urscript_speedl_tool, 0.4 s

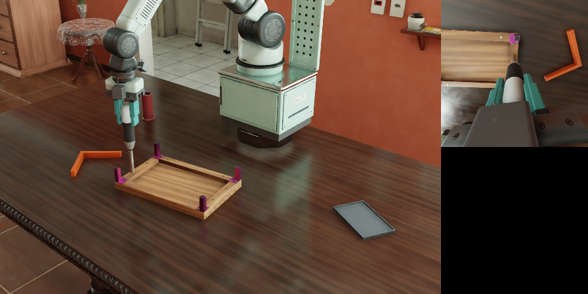R -266 618 1381, 0 100 0, -95 0 31, 33. Camera 815, 0 46 89, 100 0 0

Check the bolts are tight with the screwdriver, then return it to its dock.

speedl(in_tool([-0.004, -0.002, -0.136, 0.00, 0.00, -0.13]), a=5)
rq_move(255)
